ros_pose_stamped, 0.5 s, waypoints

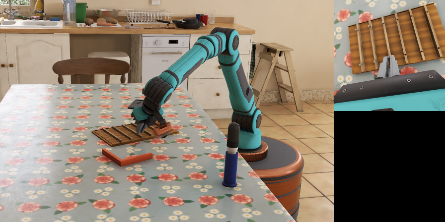R 918 132 800, -8 -54 -84, -99 14 0, 6. Base. Camera 1953 1412 1395, -65 -70 -30, -74 67 3
pose: {position: {x: 0.9184, y: 0.1315, z: 0.8004}, orientation: {x: 0.630, y: -0.722, z: 0.187, w: 0.217}}
gripper: {position: 0.0065}
base: {forward: 0.0000, left: 0.0000, turn_left: 0.000}

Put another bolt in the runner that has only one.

pose: {position: {x: 0.9166, y: 0.1306, z: 0.7963}, orientation: {x: 0.630, y: -0.722, z: 0.187, w: 0.217}}
gripper: {position: 0.0070}
base: {forward: -0.0001, left: -0.0001, turn_left: 0.000}
